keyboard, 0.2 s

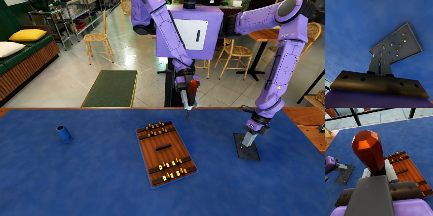R 128 404 465, 15 50 -85, -98 0 -17, 35. L 402 574 401, -13 96 -23, 86 23 46, 9. Base. Camera 634, 1 68 74, 100 -2 0

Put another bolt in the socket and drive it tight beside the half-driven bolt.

R> x9 L> d28 f6 k1 e6 l7
